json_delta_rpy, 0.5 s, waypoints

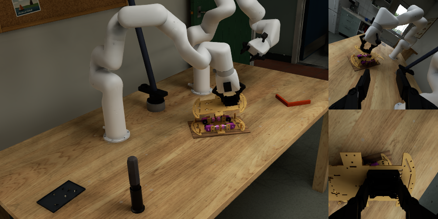R 423 73 144, 0 30 -95, 82 54 17, 57. L 330 379 259, 0 -100 -9, -87 -5 50, 56. Camera 1227 -1187 815, -63 64 -44, 73 68 -6

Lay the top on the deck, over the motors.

{"right": {"position": {"x": -2.6, "y": 0.3, "z": -23.7}, "rotation": {"roll": -16.3, "pitch": -0.4, "yaw": 13.0}, "grip": 0.53}, "left": {"rotation": {"roll": 0.0, "pitch": 0.0, "yaw": 0.1}}}
